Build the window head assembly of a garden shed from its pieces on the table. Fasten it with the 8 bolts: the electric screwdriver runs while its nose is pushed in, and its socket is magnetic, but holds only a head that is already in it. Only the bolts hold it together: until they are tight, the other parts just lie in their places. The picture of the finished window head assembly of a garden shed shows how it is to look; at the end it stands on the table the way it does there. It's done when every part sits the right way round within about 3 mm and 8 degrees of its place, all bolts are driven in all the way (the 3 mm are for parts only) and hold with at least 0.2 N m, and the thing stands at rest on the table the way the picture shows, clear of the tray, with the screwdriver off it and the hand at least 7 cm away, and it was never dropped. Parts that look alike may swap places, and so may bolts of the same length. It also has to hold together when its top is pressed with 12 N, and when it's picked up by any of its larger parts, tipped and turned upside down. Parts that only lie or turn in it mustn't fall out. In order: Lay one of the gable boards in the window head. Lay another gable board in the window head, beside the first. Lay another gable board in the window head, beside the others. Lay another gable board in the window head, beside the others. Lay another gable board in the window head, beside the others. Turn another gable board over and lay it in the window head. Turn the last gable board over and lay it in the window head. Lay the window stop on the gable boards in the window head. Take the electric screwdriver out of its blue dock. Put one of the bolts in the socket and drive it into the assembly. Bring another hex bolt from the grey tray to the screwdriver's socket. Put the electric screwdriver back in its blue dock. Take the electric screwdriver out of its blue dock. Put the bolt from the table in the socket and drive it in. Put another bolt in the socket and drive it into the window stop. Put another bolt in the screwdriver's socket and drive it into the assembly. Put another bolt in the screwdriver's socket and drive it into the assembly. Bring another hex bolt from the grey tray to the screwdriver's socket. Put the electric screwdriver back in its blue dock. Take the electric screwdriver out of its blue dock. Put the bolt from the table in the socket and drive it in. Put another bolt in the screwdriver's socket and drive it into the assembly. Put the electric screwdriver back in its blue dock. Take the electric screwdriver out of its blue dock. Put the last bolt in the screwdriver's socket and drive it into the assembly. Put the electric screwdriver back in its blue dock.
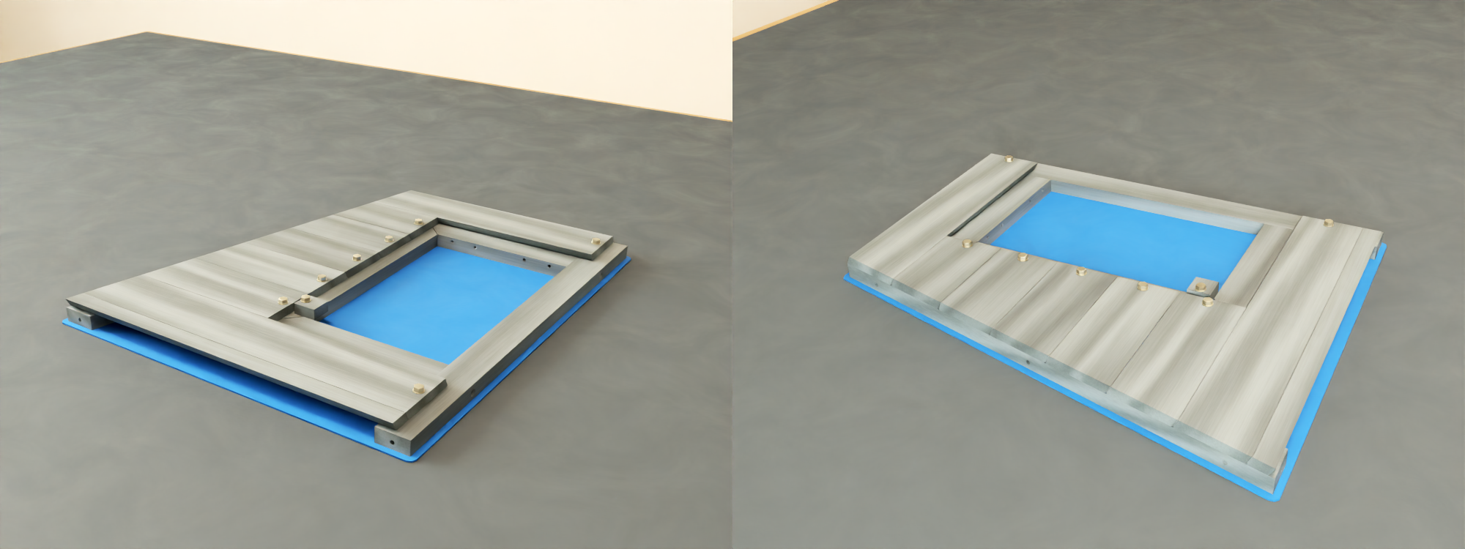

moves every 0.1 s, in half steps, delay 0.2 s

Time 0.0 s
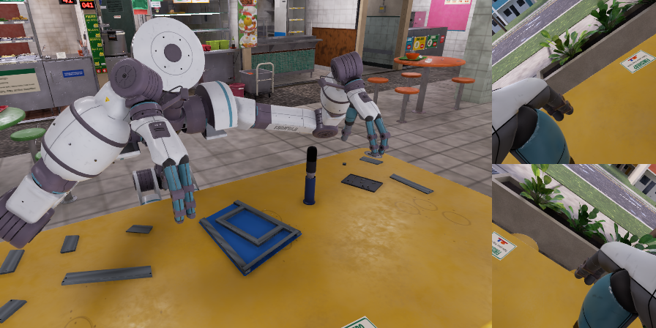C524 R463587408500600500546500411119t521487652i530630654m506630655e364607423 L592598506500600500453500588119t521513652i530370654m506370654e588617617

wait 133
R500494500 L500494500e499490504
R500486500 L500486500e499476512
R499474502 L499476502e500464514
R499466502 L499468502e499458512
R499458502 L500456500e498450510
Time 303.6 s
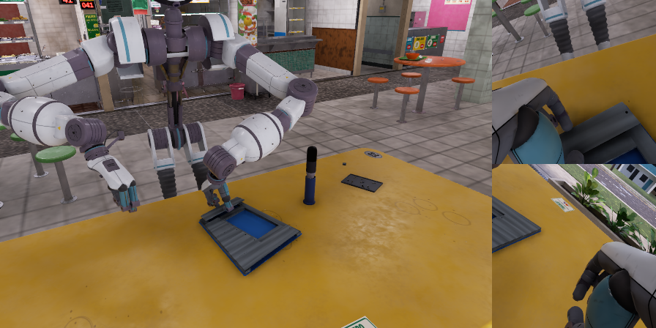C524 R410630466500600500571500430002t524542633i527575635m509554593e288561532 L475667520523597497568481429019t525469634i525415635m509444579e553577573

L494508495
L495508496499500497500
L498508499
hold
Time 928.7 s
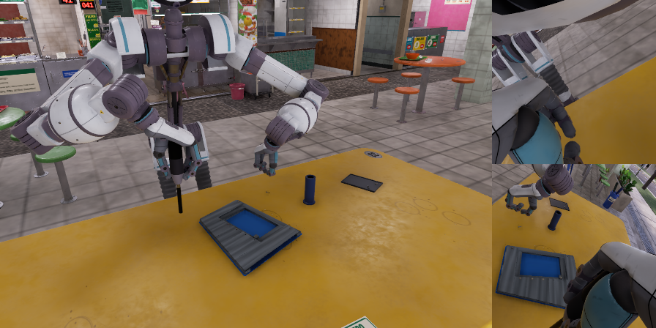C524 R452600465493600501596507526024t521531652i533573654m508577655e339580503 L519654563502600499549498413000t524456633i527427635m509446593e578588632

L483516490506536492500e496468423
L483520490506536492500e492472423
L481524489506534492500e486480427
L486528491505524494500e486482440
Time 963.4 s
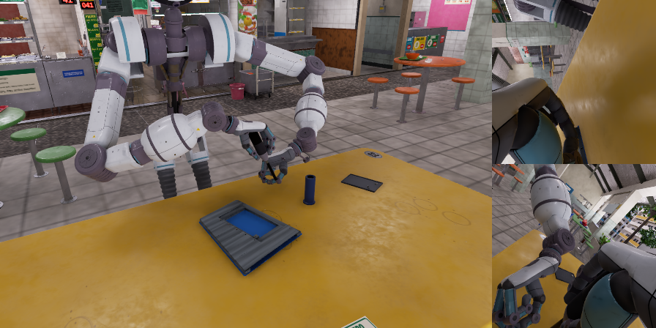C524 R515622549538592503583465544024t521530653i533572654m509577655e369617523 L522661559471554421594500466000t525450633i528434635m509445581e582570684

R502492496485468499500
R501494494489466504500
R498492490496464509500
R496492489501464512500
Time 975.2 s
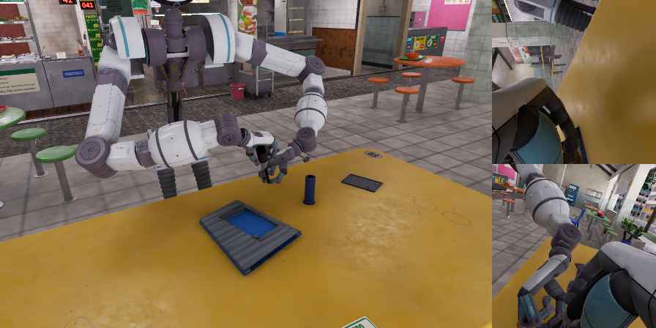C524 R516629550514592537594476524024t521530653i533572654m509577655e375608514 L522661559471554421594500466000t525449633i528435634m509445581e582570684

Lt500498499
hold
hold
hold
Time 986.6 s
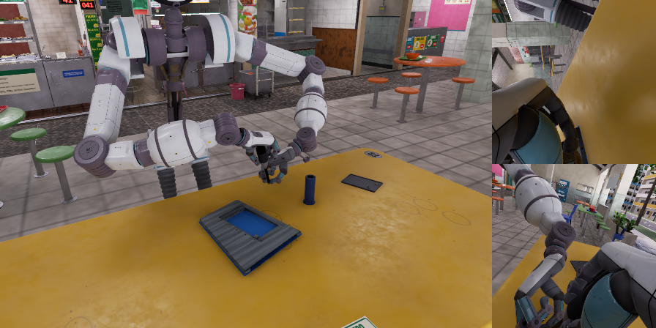C524 R516629550514592537593475526024t521530653i533572654m509577655e375608513 L522661559471554421594500466000t525449633i528435634m509445581e582570684

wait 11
R498496499t503531490 Lt500495497i500504498m500500501
R498492499 Lt502489494i502510495
R497486496 L498500499t503482489i503516490e496508503
R495474491 Lt503481489i503516490m500500499
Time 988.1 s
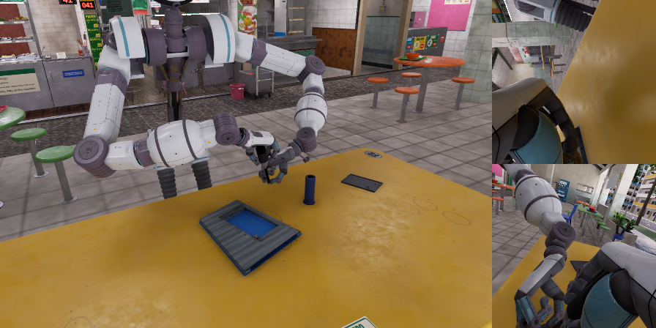C524 R516628549514592537593475526024t521530653i533571654m509577655e375608513 L522661559471554421594500466000t525448632i530437634m509445582e582570684

R492460479497500501500 L500498500t503481489i501516490m500500498
R485448457492502503500 L504498500502498501500i503517489m500499497
R477448436488502506500 L511500501507498503500t502494497i501504498m500500499e496504505
R473460421488500507500 L517496501515494505500t501499499i500501499m500501504e495506506
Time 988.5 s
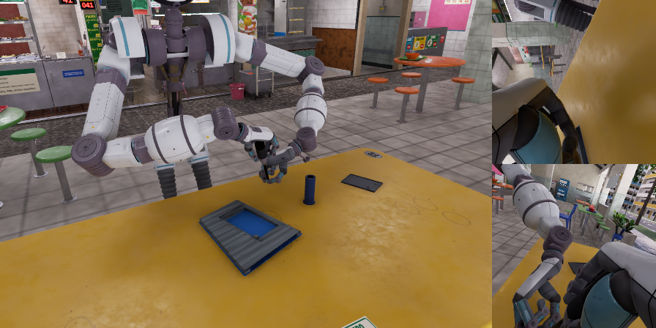C524 R514621544513593535594477526024t521530653i533572654m509577655e374603510 L523660559472555421594500466000t523448633i528436635m509445580e582571685

R476474411487502509500 L522490501522490506500i500501500m500501507
R477486407487502509500 L524484500527486508500t502494496i501505497m500501507
R476484405488502507500 L530470497529484509500t503490494i502509495m500500503
R473492408488502507500 L532466497529482509500i501508495m500500499
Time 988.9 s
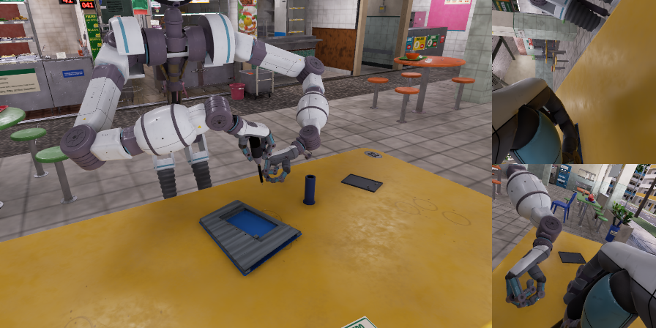C524 R508615523507597524595486527024t521530653i533571654m509577655e371594503 L528658559475567430596511476000t524448633i529436635m509446587e582570685

R474498410488500507500 L530464497529480509500t502490495
R475502408486500507500 L530458497529480509500t501493496i499505497
R477506407485502508500 L533454496527478508500t503491495i502507496
R478516410485502508500 L533452491527478508500t502492496
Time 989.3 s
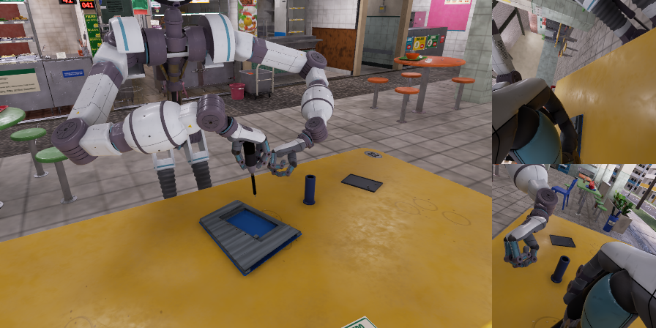C524 R503615505503599517596492528024t521530653i533571654m509577655e368587500 L534651559479578441598520491000t523448633i528436635m509446585e584563685

R481522418485502508500 L532450489525476507500t502492496i501507496
R485536438487502509500 L530448488525476507500
R490540460488502506500 L529448489523474507500t502493496i500506497
R495536482 L532450489522472506500t502495497i501504498m500500501
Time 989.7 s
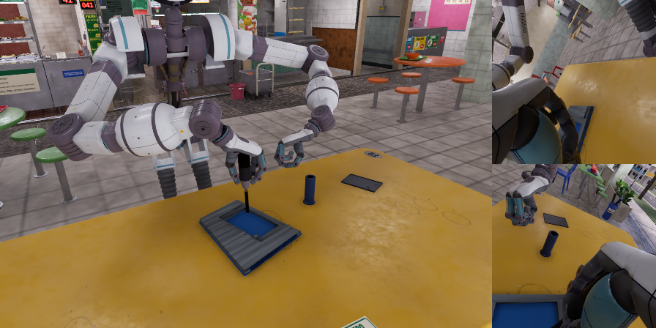C524 R498621487497600507596501527024t521530653i533571654m509577655e368584498 L542641558484588454596525514000t523448633i528436635m509446585e586556685

R497528496 L534452485522472506500
R499516502497500501500 L537454482522472506500t502499498i500500499m500500503
R500508500 L538460480521470503500t501505499i499494500m500500505
L536464479519468502500t501509500i498491500m500500507
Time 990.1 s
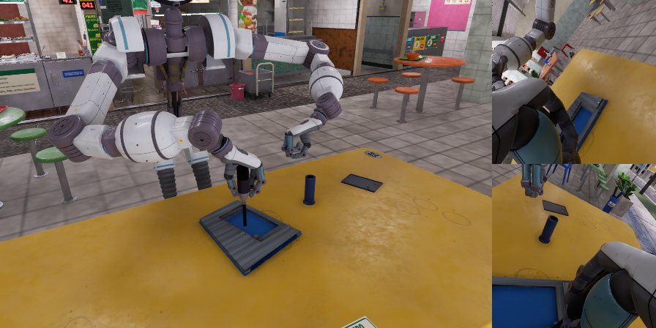C524 R498628485496600504597503526024t521530653i533571654m509577655e367586500 L549630555488594467589524538000t523448633i528436635m509446586e587551685

L534468480516468503500i499492501m500501504
L534472480514468502500m500500503
L535476481515468501500
L538482480515468501500
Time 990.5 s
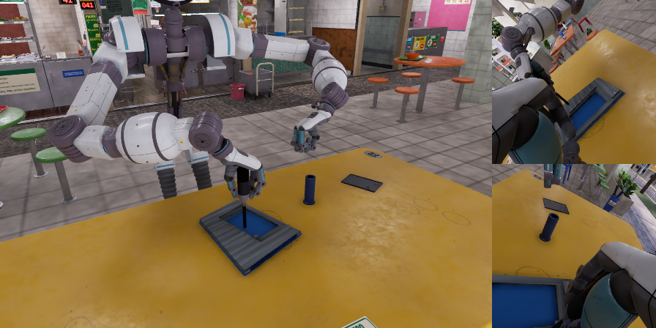C524 R498628484496600504597503526024t521530653i533571654m509577655e368586500 L558623550494598479575518564000t524457633i527427635m509446593e587548684

L538490480513466500500
L537496482512466499500
L538500485509466500500
L539504487509464500500
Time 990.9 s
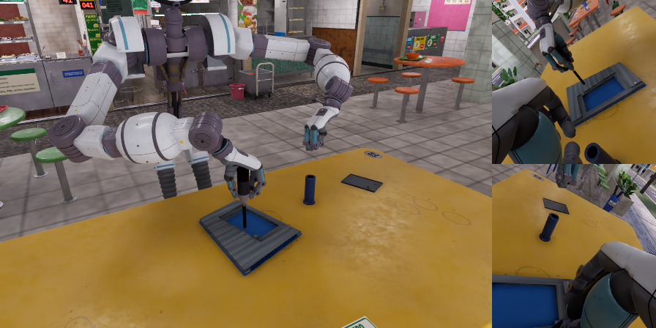C524 R498628484496600504597503526024t521530653i533571654m509577655e368586500 L566621547497599488559512580000t524457633i527427635m509446593e588548683

L538510489508464497500
L537514493506464496500
L537518496505464498500
L540524499505464498500
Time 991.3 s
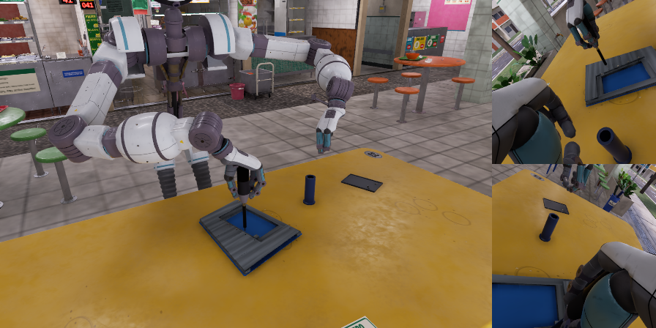C524 R498628484496600504597503526024t521530653i533571654m509577655e368586500 L575623545500600494535506593000t524457633i527427635m509446593e588548682

L540530504505464498500
L541534506503464499500
L540536508501464498500
L541540512502464496500
